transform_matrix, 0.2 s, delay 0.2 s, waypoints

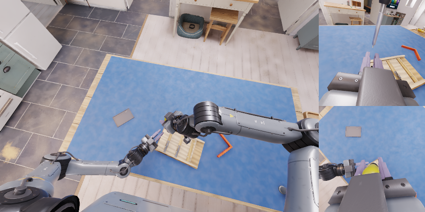R 377 14 332, 27 42 -87, 84 -54 1, 37. L 331 30 159, 81 -52 -27, -54 -84 0, 14. Base. Camera 215 12 931, 35 8 -93, 21 -98 0
right matrix: 0.467 0.841 0.274 0.377 0.730 -0.541 0.417 0.014 0.499 0.005 -0.866 0.332; gripper: 0.037
left matrix: 0.228 -0.538 0.811 0.331 -0.149 -0.843 -0.517 0.030 0.962 -0.003 -0.272 0.159; gripper: 0.014
base: 0.000 0.000 0.000

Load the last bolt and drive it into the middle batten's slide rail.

right matrix: 0.464 0.843 0.271 0.355 0.732 -0.538 0.418 0.001 0.498 0.005 -0.867 0.299; gripper: 0.000
left matrix: 0.226 -0.600 0.767 0.321 -0.392 -0.777 -0.493 0.083 0.892 -0.190 -0.411 0.148; gripper: 0.017
base: 0.000 0.001 0.000
